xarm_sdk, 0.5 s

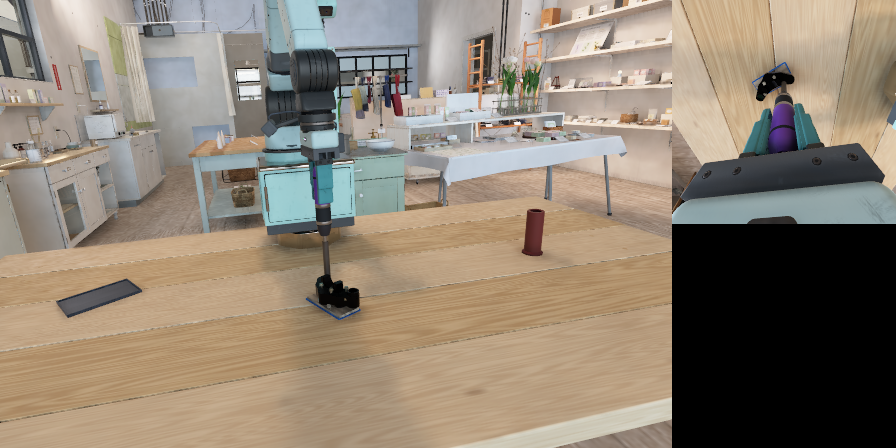R 397 -14 219, 0 0 -100, -99 -12 0, 30. Camera 1149 -133 392, -94 18 -29, 20 98 -6
arm.set_servo_cartesian([396.9, -13.5, 218.8, -180.0, 0.1, -83.3])
arm.set_gripper_position(273)

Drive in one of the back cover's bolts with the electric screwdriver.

arm.set_servo_cartesian([396.6, -14.3, 214.1, -179.9, 0.2, -83.2])
arm.set_gripper_position(1)
